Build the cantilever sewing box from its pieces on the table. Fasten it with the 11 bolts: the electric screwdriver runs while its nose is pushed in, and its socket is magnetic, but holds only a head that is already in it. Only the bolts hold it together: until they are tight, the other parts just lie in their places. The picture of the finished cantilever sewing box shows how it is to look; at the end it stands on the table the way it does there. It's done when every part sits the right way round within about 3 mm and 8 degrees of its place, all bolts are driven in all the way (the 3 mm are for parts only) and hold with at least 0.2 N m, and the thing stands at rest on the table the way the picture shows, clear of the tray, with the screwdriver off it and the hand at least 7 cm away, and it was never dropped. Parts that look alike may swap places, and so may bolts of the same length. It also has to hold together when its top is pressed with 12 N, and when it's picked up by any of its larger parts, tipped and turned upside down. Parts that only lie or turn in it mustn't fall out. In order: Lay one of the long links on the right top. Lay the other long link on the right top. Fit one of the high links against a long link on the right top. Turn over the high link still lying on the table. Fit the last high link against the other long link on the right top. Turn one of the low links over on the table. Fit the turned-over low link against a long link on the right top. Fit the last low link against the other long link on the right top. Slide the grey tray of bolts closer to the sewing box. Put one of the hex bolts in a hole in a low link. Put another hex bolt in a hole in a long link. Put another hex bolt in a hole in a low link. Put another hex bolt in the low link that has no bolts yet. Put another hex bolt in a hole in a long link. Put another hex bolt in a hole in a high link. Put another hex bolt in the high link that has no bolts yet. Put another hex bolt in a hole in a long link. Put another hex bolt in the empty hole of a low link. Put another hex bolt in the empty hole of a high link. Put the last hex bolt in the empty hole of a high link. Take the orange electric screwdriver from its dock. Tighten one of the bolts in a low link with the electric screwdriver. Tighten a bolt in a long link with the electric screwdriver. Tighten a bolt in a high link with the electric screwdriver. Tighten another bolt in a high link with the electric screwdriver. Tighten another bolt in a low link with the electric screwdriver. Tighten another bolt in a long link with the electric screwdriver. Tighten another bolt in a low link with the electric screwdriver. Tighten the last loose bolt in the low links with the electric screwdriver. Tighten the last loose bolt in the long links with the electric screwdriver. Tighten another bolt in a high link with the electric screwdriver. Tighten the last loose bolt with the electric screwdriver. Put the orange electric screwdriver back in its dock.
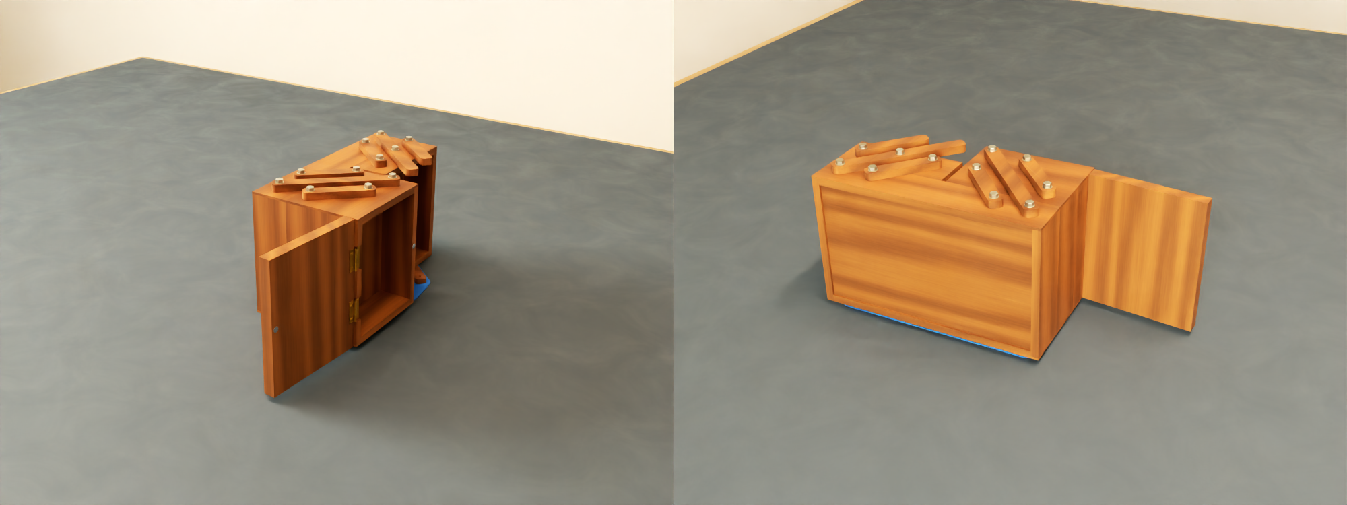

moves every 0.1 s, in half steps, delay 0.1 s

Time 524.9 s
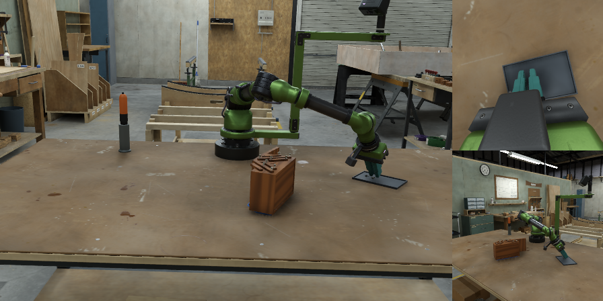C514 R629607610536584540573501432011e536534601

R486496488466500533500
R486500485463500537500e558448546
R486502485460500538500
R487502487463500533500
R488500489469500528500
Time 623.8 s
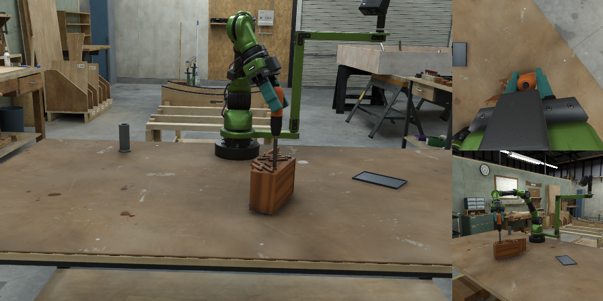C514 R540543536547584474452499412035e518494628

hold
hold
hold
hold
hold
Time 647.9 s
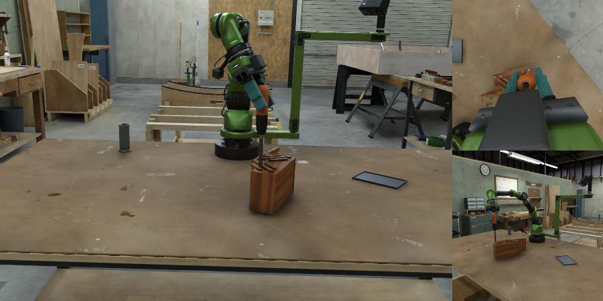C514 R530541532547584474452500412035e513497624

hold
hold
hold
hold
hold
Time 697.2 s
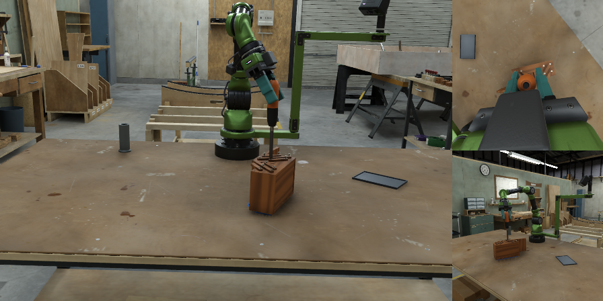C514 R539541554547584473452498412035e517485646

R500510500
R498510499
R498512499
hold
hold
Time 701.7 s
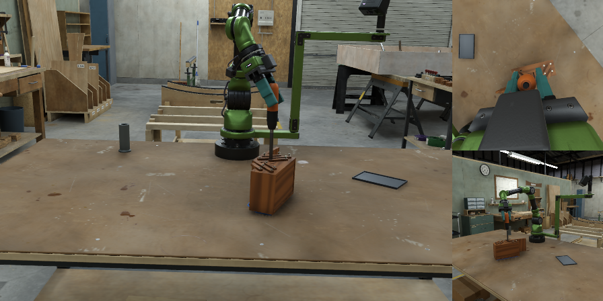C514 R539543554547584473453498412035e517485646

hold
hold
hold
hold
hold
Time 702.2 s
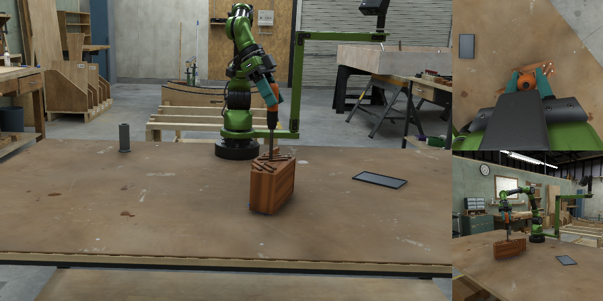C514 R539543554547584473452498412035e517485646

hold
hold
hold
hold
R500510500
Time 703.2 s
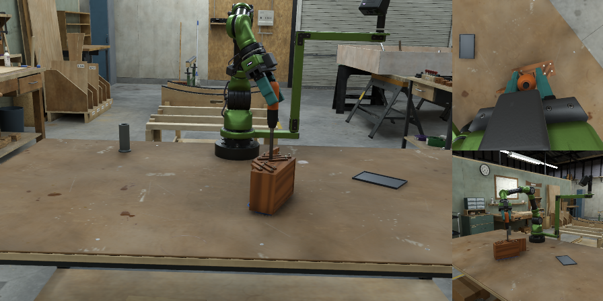C514 R539542554546585473452498412035e517485646

R502474501
R511472502
R524472504
R539480510
R548492511
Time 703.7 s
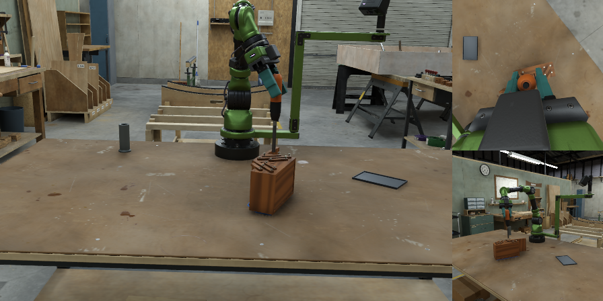C514 R541536554546585473452498412035e518484647

R547498510
R533500508
R518500505
R506502502
R500502500
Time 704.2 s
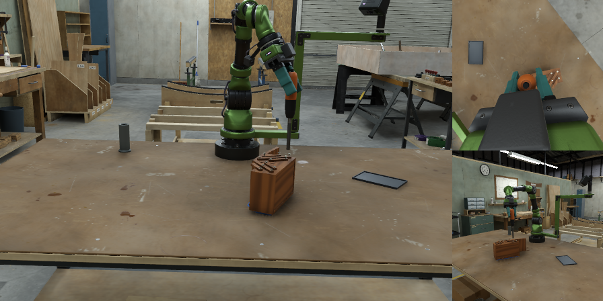C514 R551535556546585473452498412035e520484649

hold
hold
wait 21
R499500502
R492506504
R487510505
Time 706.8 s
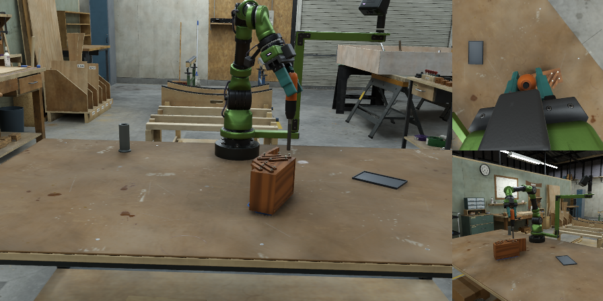C514 R551536556546585473452498412035e520484649

R489512505
R496510502
R500508500
R500506500
R500504500
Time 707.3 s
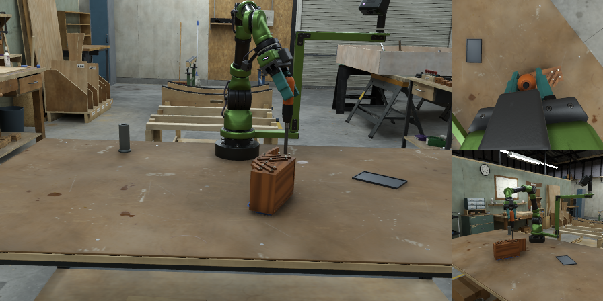C514 R549539557546585473452498412035e519483650

R500504500
hold
hold
R501500498
hold
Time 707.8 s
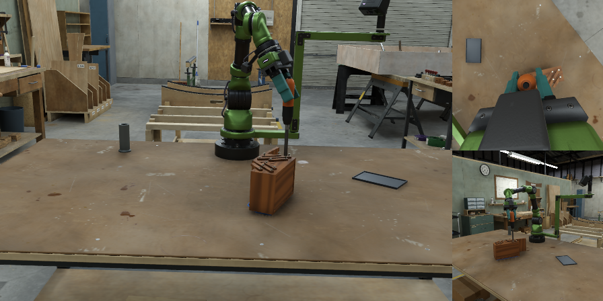C514 R549540557546585473452498412035e519483650

hold
R500500500
hold
R500502500
R500504500
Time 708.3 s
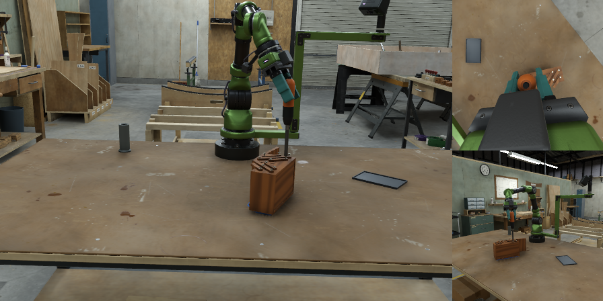C514 R550540557546585473452498412035e519484649

R500506500
R500508500
R500510500
R500510500
R500510500
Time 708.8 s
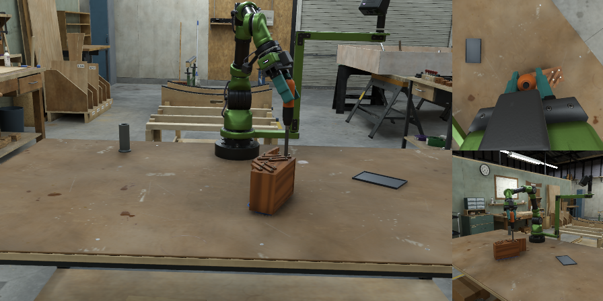C514 R550540557546585473452498412035e519484649

R499512502
R500510500
R500510500
R498512499
hold
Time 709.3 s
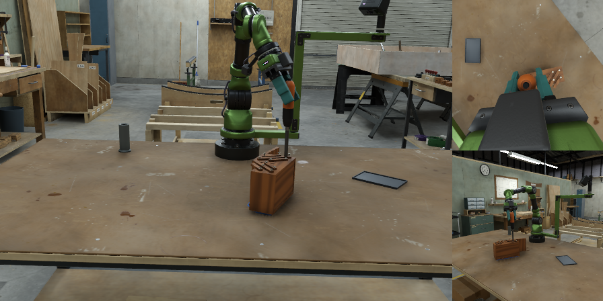C514 R550541557546584473452498412035e519484649

hold
hold
hold
hold
hold
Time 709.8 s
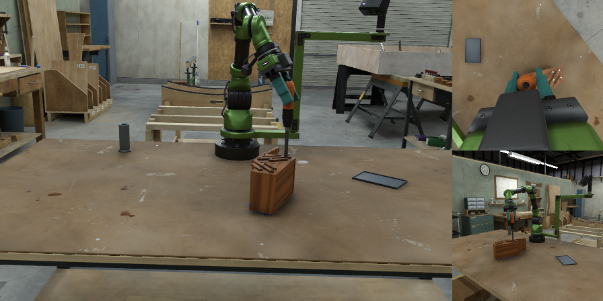C514 R549542557546584473452498412035e519484649

R500510500
hold
R500512500
hold
R500512500
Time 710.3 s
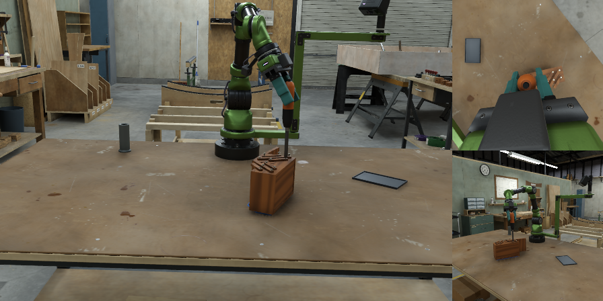C514 R550542557546584473452498412035e519484649

R500514500
hold
R498514499
hold
R497516501
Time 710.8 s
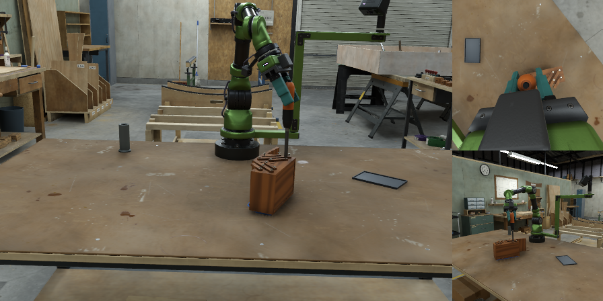C514 R549542557546584473452498412035e519484649

hold
R500516500
R500516500
hold
hold
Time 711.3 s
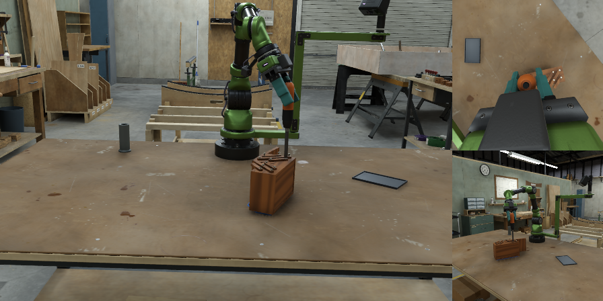C514 R549542557547584473452498412035e519484649

hold
hold
hold
hold
hold
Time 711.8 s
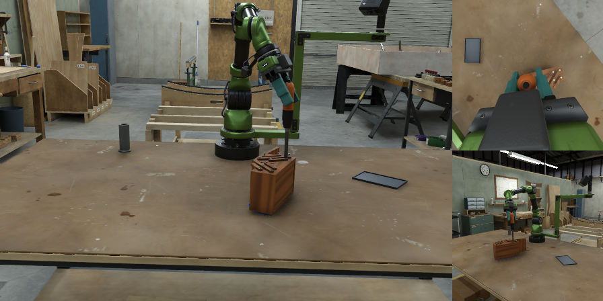C514 R549542557547584473452498412035e519484649

hold
hold
hold
hold
hold
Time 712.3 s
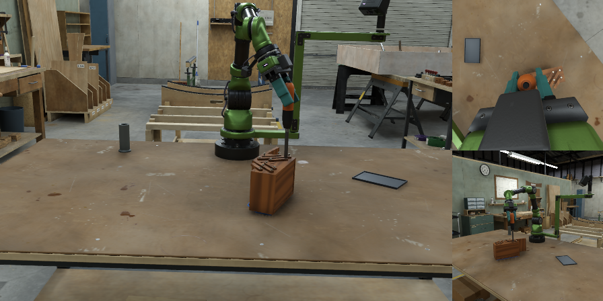C514 R549543557547584473452498412035e519484649

hold
hold
hold
hold
hold
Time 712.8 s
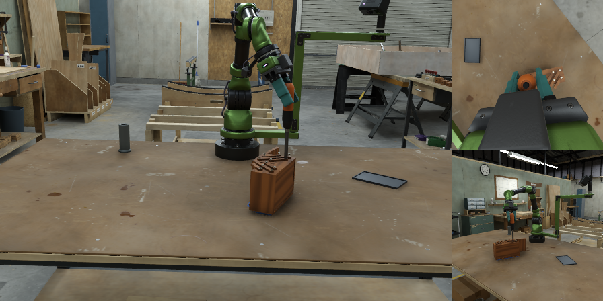C514 R550543557547584473453498412035e519484649

hold
hold
hold
hold
hold
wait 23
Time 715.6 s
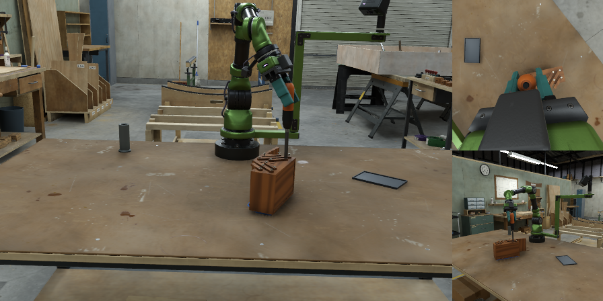C514 R549543557547584473452498412035e519484649

hold
hold
hold
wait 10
R500506500
R501496498
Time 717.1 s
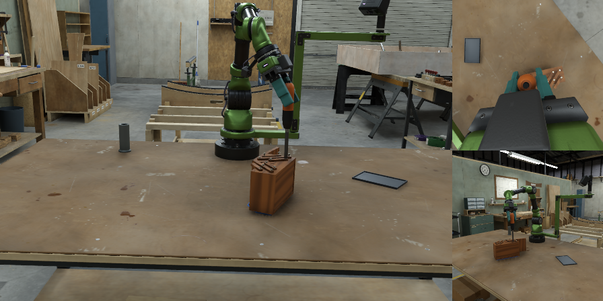C514 R550542557546584473452498412035e519484649

R503492499
R502492501
R500486500
R500478500
R504474505
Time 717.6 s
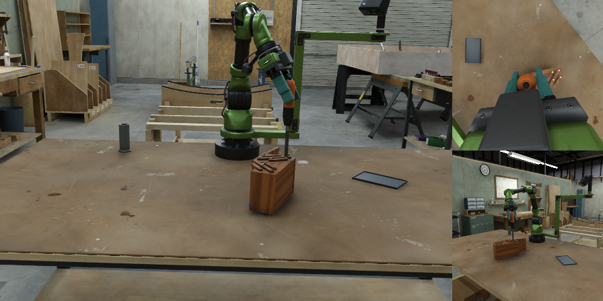C514 R550539557546585473452498412035e519484649

R511468512
R520474521
R523488527
R519498522
R508504510
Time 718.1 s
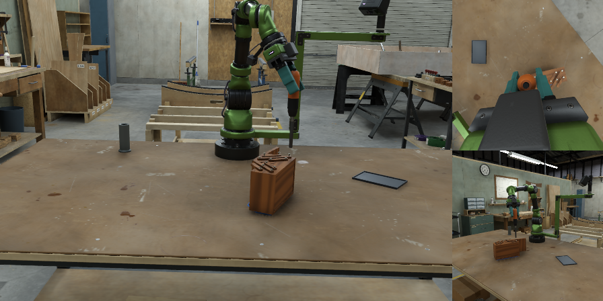C514 R554535562546585473452498412035e520482654

hold
hold
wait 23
R499500502
R493506503
R489512505
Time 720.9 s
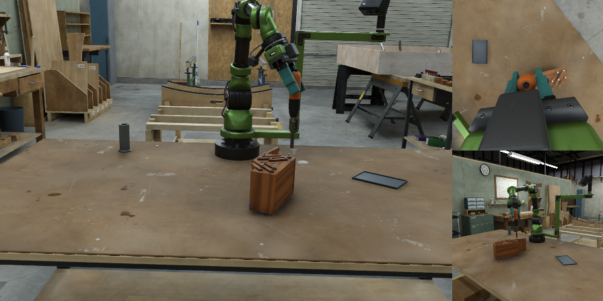C514 R554536562546585473452498412035e520482655

R491512503
R497510501
R500508500
R500506500
R500504500
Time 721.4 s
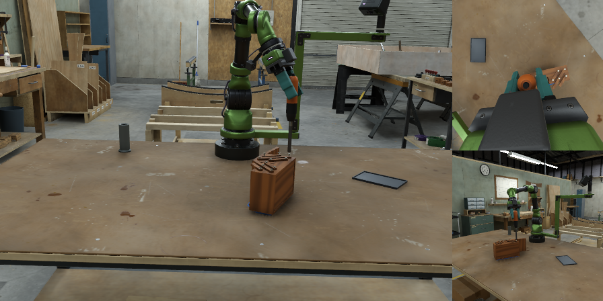C514 R553539563546585473452498412035e519482655

R500504500
hold
hold
R500500500
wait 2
R499500502
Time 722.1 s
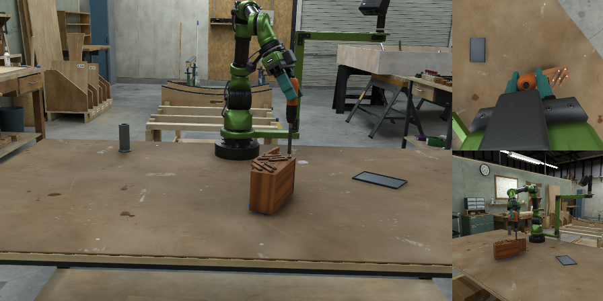C514 R553540563546585473452498412035e519482655

R499502502
hold
R500504500
R500504500
R497506501
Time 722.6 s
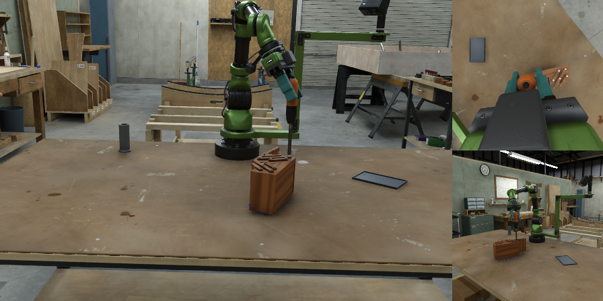C514 R553540563546585473452498412035e519482655

R497508501
hold
R500508500
R500510500
R500512500
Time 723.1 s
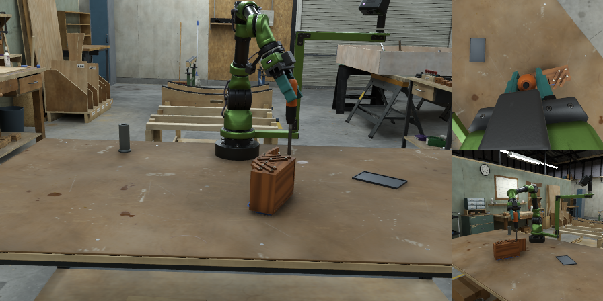C514 R553541563547584473452498412035e519482655

hold
R500510500
R500510500
hold
hold
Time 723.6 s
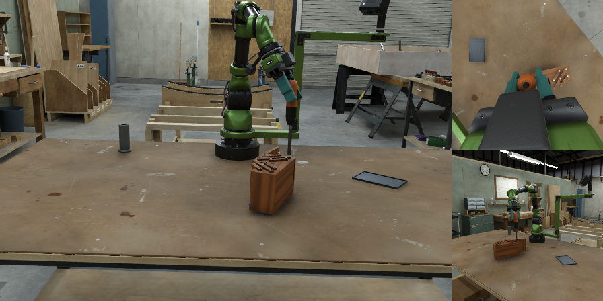C514 R553541563546584473452498412035e519482655

hold
hold
hold
R500510500
R500512500
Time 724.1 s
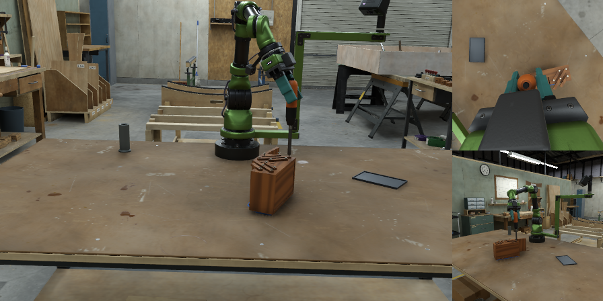C514 R553541563546584473452498412035e519482655

hold
R500512500
hold
R500514500
hold
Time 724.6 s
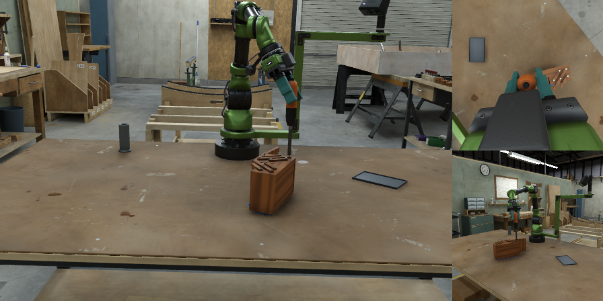C514 R553542563546584473452498412035e519482655

hold
R500516500
hold
hold
R500518500
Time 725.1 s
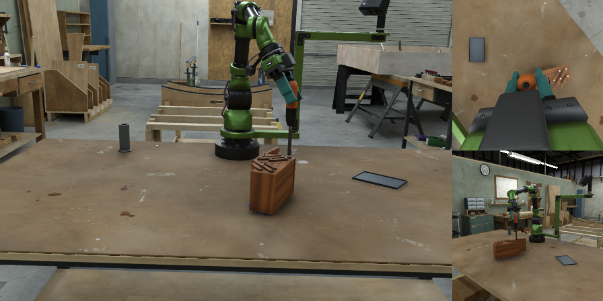C514 R553542563546584473452498412035e519482655

hold
hold
hold
hold
R500516500
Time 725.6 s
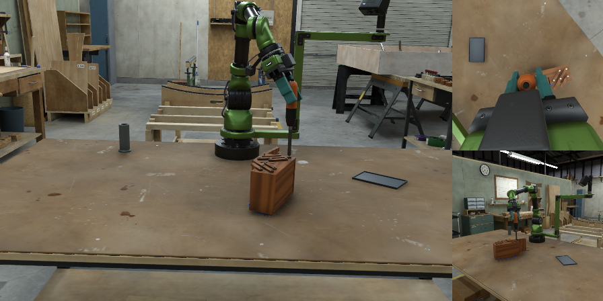C514 R553542563547584473452498412035e519482655

hold
hold
hold
hold
hold
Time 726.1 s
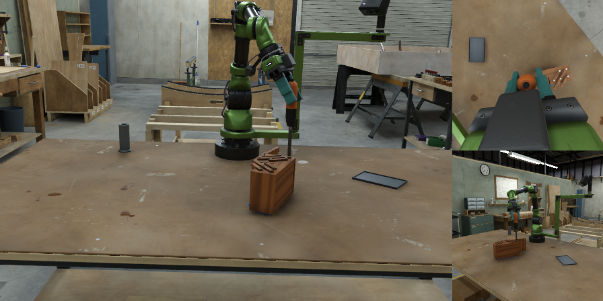C514 R553542563546584473452498412035e519482655

hold
hold
hold
hold
hold
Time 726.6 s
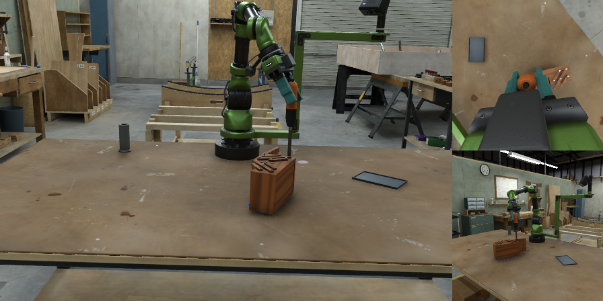C514 R553542563546584473452498412035e519482655

hold
hold
hold
hold
hold
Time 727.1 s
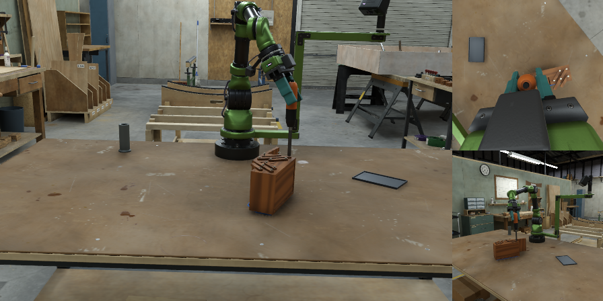C514 R553543563546584473452498412035e519482655

hold
hold
hold
hold
hold
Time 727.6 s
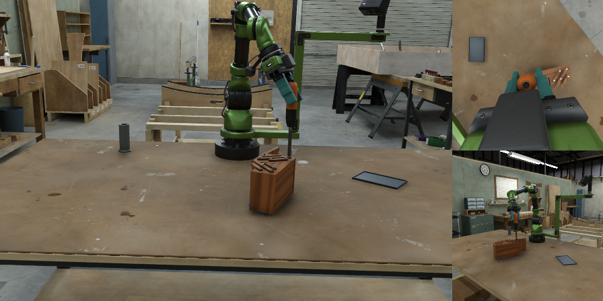C514 R553543563547584473452498412035e519482655

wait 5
R500508500
R501500498
R501492498
R501492498
R500488500
